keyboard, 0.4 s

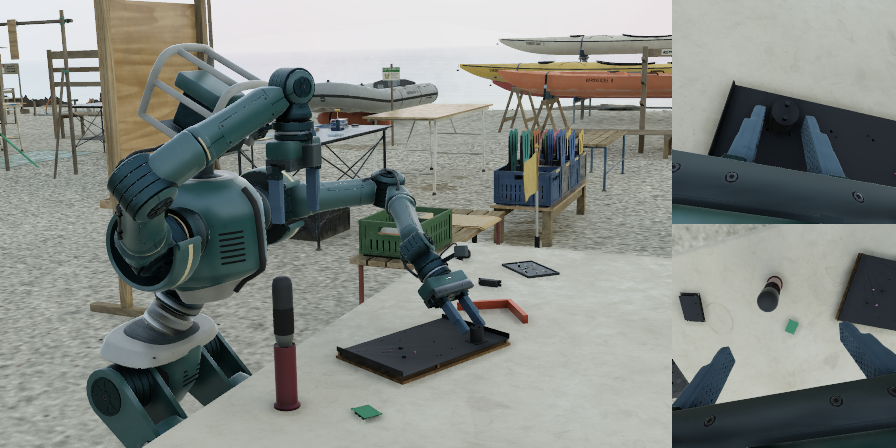R -76 268 1427, 0 100 0, 45 0 89, 110. L 265 572 1692, 48 67 -57, -77 0 -64, 39. Base. Camera 1379, -1 20 98, 100 3 0

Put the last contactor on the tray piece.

L> a6 r35 w8
